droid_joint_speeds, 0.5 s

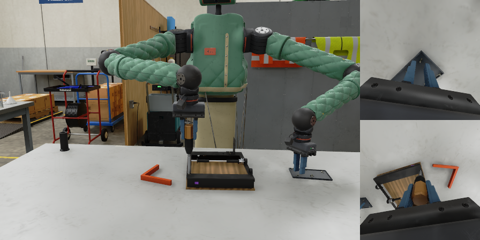R joints 76 31 -85 85 -99 88 -126, 862 -110 199, -6 0 -100, 0 -100 0, 31. L joints 59 54 -84 101 68 -74 -14, 720 327 30, 1 0 -100, -89 -45 -1, 22. Torso joints 778. Camera 1870 -38 475, -97 -10 -21, -10 99 0

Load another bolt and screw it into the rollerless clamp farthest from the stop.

[0.00, 0.00, 0.00, 0.00, 0.00, 0.00, 0.00, 0.81, -0.04, -0.01, 0.04, -0.01, -0.02, -0.01, 0.34, 0.88, 0.000]
